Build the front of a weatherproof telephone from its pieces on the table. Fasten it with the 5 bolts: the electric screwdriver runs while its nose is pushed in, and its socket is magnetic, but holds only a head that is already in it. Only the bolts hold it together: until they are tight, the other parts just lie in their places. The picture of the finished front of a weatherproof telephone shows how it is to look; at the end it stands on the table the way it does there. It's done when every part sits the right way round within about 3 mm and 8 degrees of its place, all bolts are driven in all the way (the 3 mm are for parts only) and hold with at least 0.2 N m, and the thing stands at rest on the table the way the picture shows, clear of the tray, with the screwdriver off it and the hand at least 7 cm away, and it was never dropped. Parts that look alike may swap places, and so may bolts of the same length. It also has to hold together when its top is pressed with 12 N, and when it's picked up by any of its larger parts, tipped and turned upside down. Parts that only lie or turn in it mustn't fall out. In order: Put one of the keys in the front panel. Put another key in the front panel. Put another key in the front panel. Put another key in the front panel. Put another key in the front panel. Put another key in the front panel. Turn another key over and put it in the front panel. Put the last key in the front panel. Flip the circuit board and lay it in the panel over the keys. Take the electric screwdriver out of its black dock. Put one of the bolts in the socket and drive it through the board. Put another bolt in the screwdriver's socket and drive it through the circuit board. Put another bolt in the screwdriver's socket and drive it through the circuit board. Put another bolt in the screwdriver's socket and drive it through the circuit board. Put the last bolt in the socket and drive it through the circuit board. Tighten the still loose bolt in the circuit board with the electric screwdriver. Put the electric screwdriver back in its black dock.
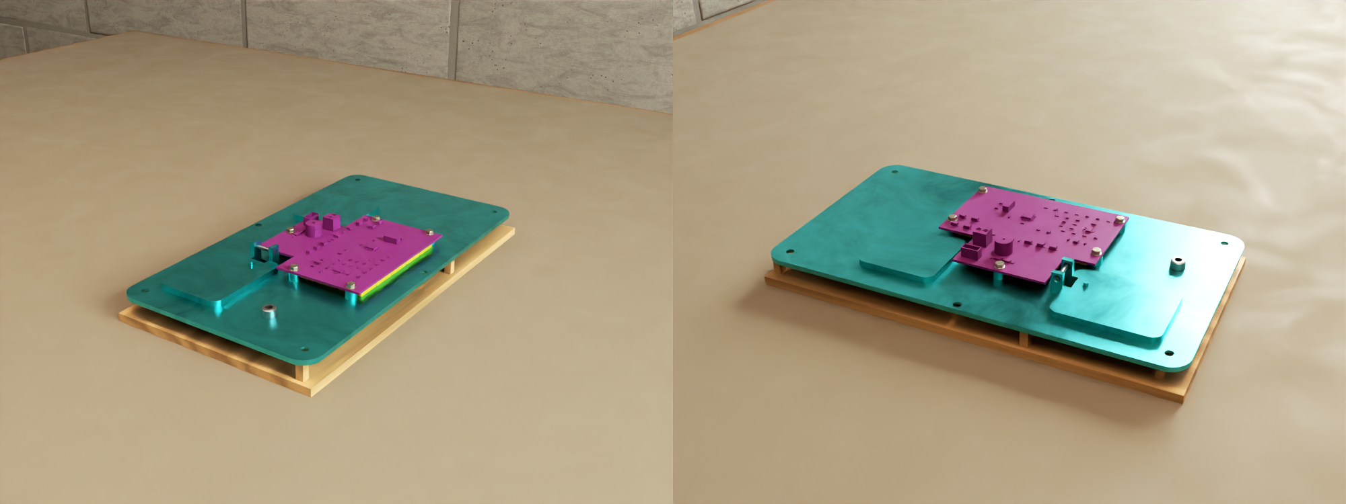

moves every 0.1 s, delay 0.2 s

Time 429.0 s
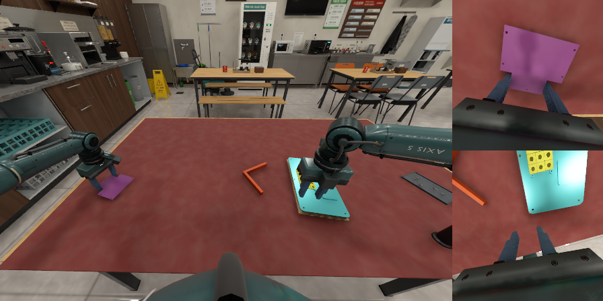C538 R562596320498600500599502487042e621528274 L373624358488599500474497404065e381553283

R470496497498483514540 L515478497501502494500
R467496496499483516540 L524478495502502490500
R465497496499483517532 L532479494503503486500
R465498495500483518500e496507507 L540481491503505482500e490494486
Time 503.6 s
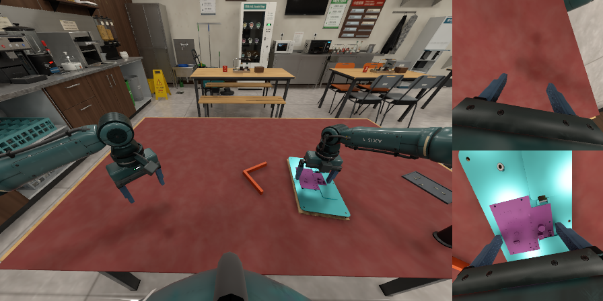C538 R588617355500600499599500483110e609533290 L438595324500600499429499430082e379552280

R499476500
R500478500
R501482500
R501487501
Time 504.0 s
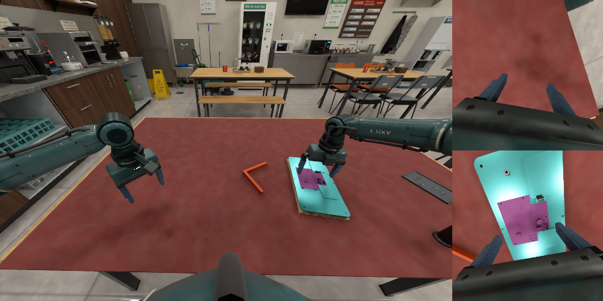C538 R588608355500600500599500483110e610529288 L438595324500600499429499430082e379552280

R501492501
hold
R500499500
hold
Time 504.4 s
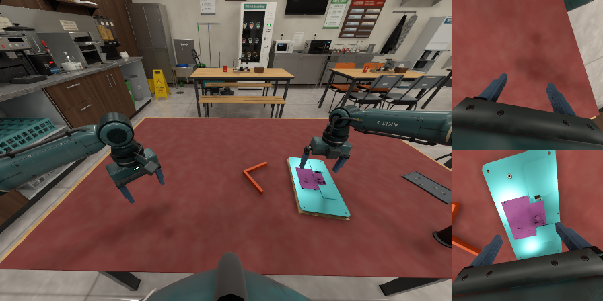C538 R588602355500600500598500483110e610526287 L438595324500600499429499430082e379552280

hold
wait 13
B500498500
B500495500
B500492500
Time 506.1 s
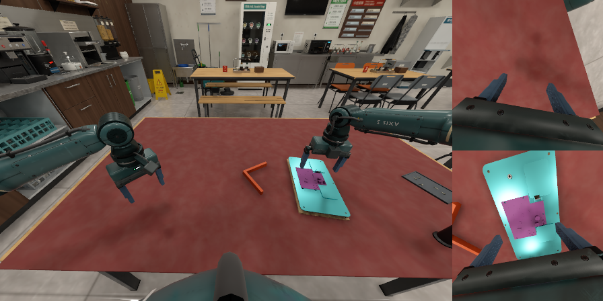C538 R588602355500600499598500483110e610526287 L438595324500600499429499430082e379552280

B500490500
B500488500
B500487500
B500485500
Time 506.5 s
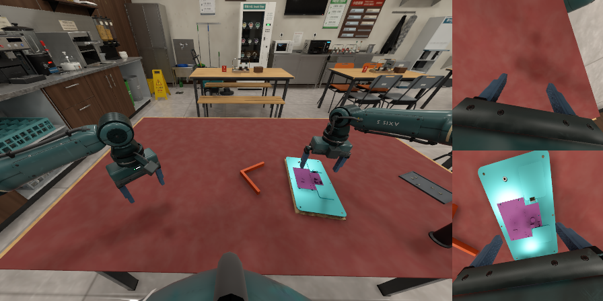C538 R588602355500600499598500483110e610526287 L438595324500600499429499430082e379552280

B500482500
B500480500
L501500500 B500478500
B500477500
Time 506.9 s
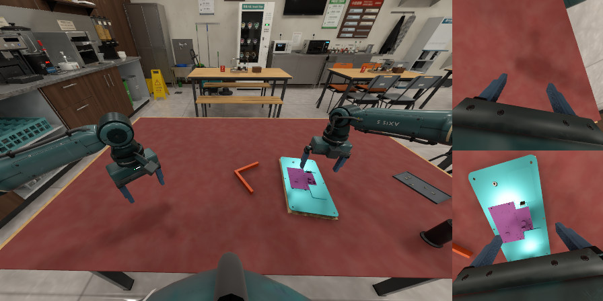C538 R588602355500600499598500483110e609526287 L438595324500600499429499430082e378552280

B500475501
B500473501
B500471500
B500470500
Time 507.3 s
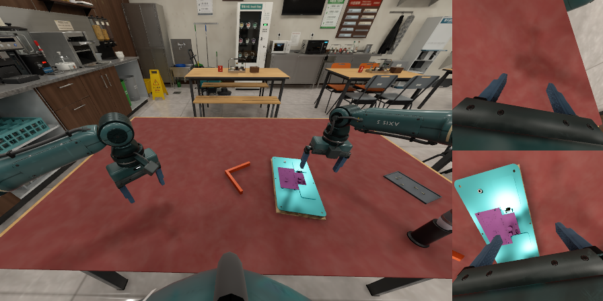C538 R588602355500600499598500483110e609526287 L438595324500600499429499430082e377552280

B501468500
B501467500
B500466500
B500465500
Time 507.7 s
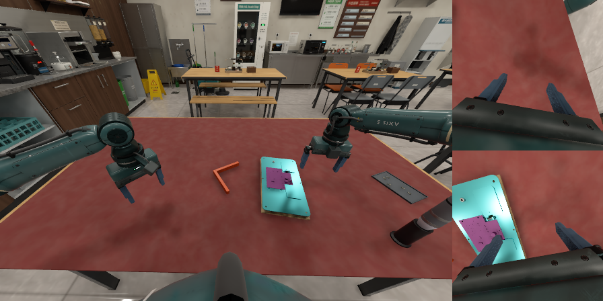C538 R588602355500600499598500483110e610526287 L438595324500600499429499430082e379552280

B500464500
B500463500
B500462501
B500462501
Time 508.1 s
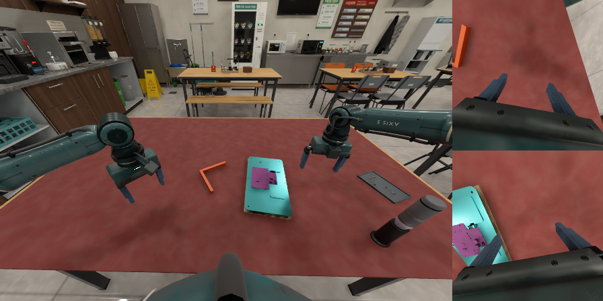C538 R588602355500600499598500483110e608526287 L438595324500600499429499430082e377552280

B500462500
B500461500
B500461500
B500461500
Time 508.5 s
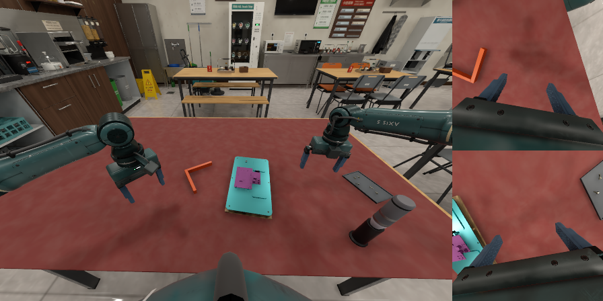C538 R588602355500600499598500483110e608526287 L438595324500600499429499430082e377552280

B500461500
B501460501
B501461501
B500461500
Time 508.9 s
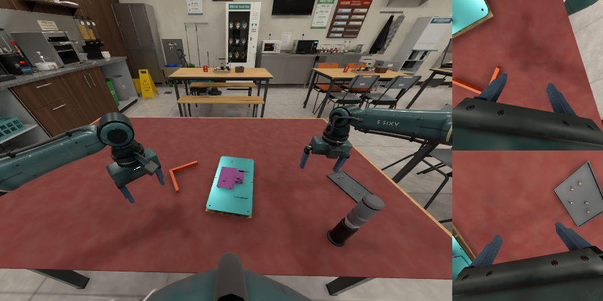C538 R588602355500600499598500483110e610526287 L438595324500600499429499430082e379552280

B500462500
B500463500
B500464500
B500465500
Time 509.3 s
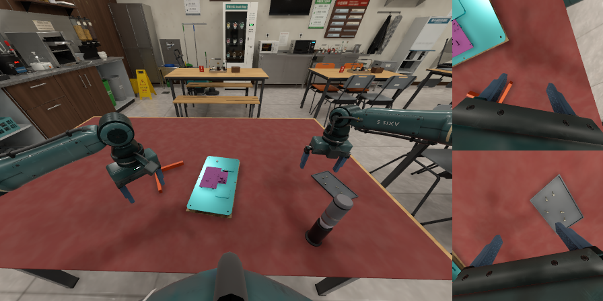C538 R588602355500600499598500483110e608526287 L438595324500600499429499430082e377552280

B500466500
B500467500
B500468501
B500469501
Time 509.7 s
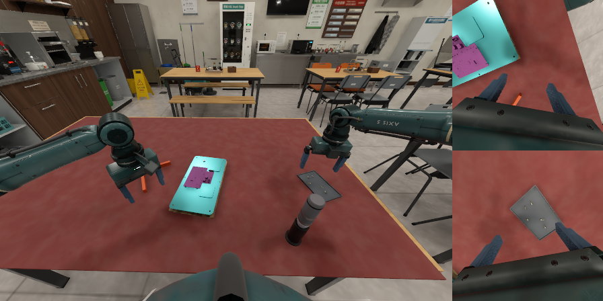C538 R588602355500600499598500483110e610526287 L438595324500600499429499430082e379552280

B500471500
B500473500
B500474500
B500476500
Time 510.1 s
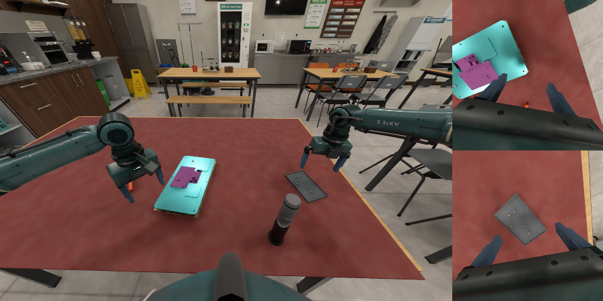C538 R588602355500600499598500483110e610526287 L438595324500600499429499430082e379552280

B500478500
B500480500
B500482500
B500484500
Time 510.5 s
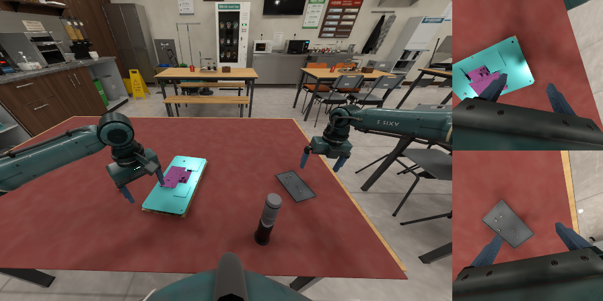C538 R588602355500600499598500483110e609526287 L438595324500600499429499430082e377552280

B501486500
B501488500
B500490500
B499492500
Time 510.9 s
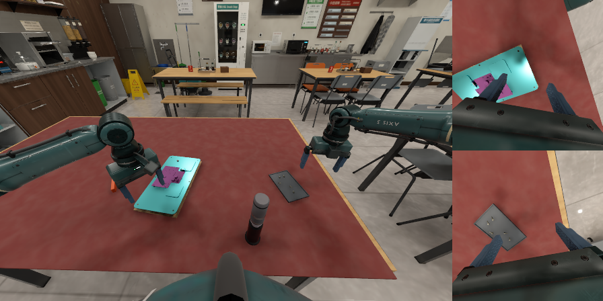C538 R588602355500600499598500483110e610526287 L438595324500600499429499430082e379552280

B500494500
hold
hold
hold
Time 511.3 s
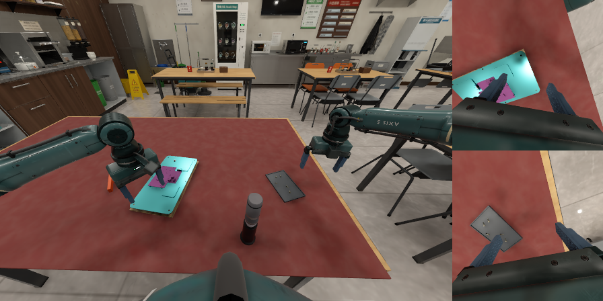C538 R588602355500600499598500483110e610526287 L438595324500600499429499430082e378552280

hold
hold
hold
hold
hold
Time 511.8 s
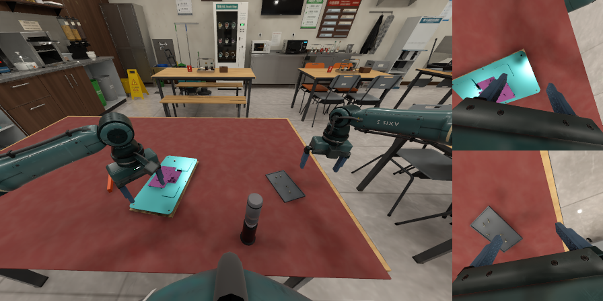C538 R588602355500600499598500483110e610526287 L438595324500600499429499430082e379552280

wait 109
R500500500500499500492 L502499500500499500492
R499500500500498500500 L505498499500496499500
R497501500500497500492 L510497499500492498492
R495502499500495500500 L515495499499487498500
R494503498500493500492 L521493499499482497492
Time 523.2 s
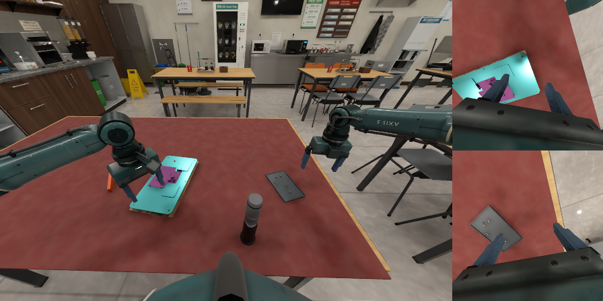C538 R587602355500600499599500485097e610526287 L441595324501600499433500425068e379552281

R493503498500491500500 L526492499499477496500
R491503498500489500492 L530490498498474496500
R491503498500488500500 L531488498498473496500
R491504498500488500492 L531488497498472497500
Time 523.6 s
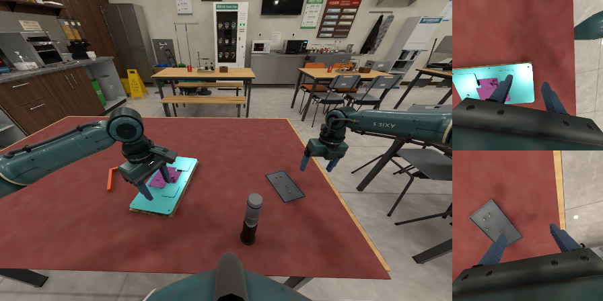C538 R585603355501600499600499497085e610527287 L450592323506600499457501410060e383553285

R490504497500489500500 L531489495497472497500
R491504497500489500492 L531489495496472497503
R491504498500489500500 L531488495496471498500
R491504498500488500492 L530488494496471499495e519487517
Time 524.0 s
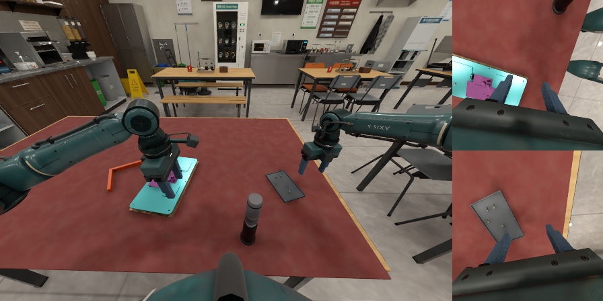C538 R580605353501600499599499517065e609528288 L465586321512599498504497400063e393554295

R491503498500488500500 L528489493496472499500e516481515
R491503498500489500492 L528489492496472500500
R492503498500489500500e498498502 L528490492495472500500
R492503497500488501492 L528490492496471500500
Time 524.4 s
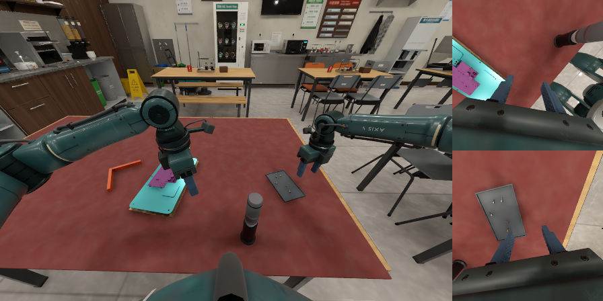C538 R576606353501600499595499532053e608528289 L477580319513599497541492409058e399548301

R491504497501489500500 L527491492496471501500
R491505497501489500492 L526491491496472502500e524486512
R491504497500488500500 L525491490496472502500e522478510
R491503498500489500492 L524492490497472502500
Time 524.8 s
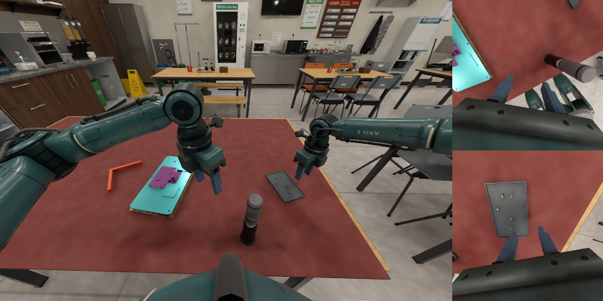C538 R572608351501600500586499550034e608529290 L490576314512599497579488440058e413543308

R491503498500489500500 L523492490498472503500
R491504498500488500492 L522493490498471503500
R491503498500489500500 L522493490498471503500
R491504498500490500492 L521493490499472503500
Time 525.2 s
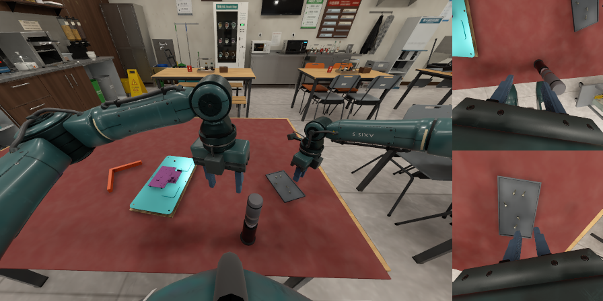C538 R569610351501600500577499563022e607529291 L499573310509600497596491474058e421538311

R492505499500491500500 L520493490499472503500
R494506499500493500500 L519495491499473503500
R496506499500495500500 L518498492500475503500
R498506500500496500500 L515500493501479503500
